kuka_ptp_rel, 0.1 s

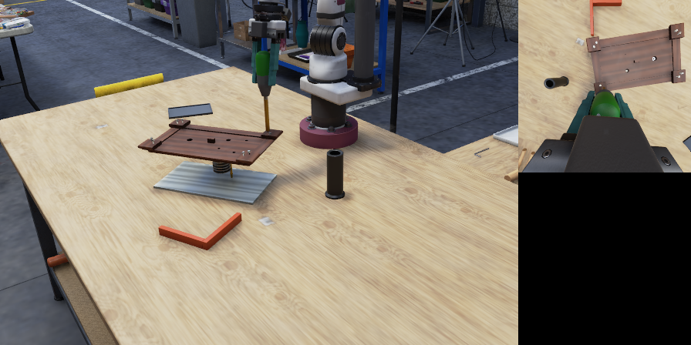R joints -19 -10 125 -16 62 -18, 276 101 261, 19 8 -98, 35 -94 -1, 37. Camera 957 1205 667, -45 -77 -45, -84 53 -6

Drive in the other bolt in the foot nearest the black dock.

GRIP(27.4)
